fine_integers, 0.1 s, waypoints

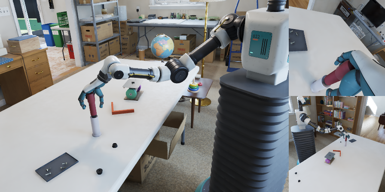R 652 -468 168, 7 1 -100, 86 -51 5, 64, tips 15 7 124, 24 86 125, 6 86 125, -10 41 66, -22 40 59. Base. Camera 1028 495 682, -52 -74 -43, -80 59 -4
65175,-46836,16782,27075,15453,1043,6355,1518,739,12406,2359,8615,12526,596,8572,12481,-1012,4076,6556,-2164,3956,5892,0,0,0

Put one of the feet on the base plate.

65162,-46770,17062,27084,15442,1050,6364,1528,745,12394,2353,8685,12491,592,8591,12483,-1016,4125,6504,-2165,3887,5949,70,43,1
